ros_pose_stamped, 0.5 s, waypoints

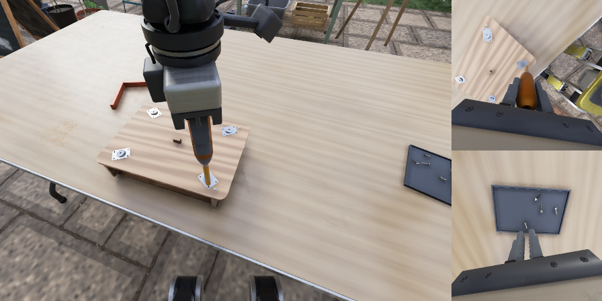R 359 -536 40, 0 0 -100, 96 -29 0, 10. L 311 35 218, 0 -1 -100, -98 -18 0, 30. Base. Head 0 52. Camera 115 0 434, 62 0 -79, 0 -100 0
right_pose: {position: {x: 0.3586, y: -0.5355, z: 0.0397}, orientation: {x: -0.805, y: -0.594, z: 0.000, w: 0.000}}
right_gripper: {position: 0.0104}
left_pose: {position: {x: 0.3105, y: 0.0350, z: 0.2178}, orientation: {x: 0.767, y: -0.642, z: 0.004, w: 0.003}}
left_gripper: {position: 0.0304}
base: {forward: 0.0000, left: 0.0000, turn_left: 0.000}
head: {pan: 0.000, tilt: 0.907}

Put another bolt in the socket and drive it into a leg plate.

right_pose: {position: {x: 0.3585, y: -0.5355, z: 0.0398}, orientation: {x: -0.804, y: -0.594, z: 0.000, w: 0.000}}
left_pose: {position: {x: 0.3125, y: 0.0360, z: 0.2155}, orientation: {x: 0.767, y: -0.642, z: 0.004, w: 0.004}}
left_gripper: {position: 0.0004}
head: {pan: -0.002, tilt: 0.907}
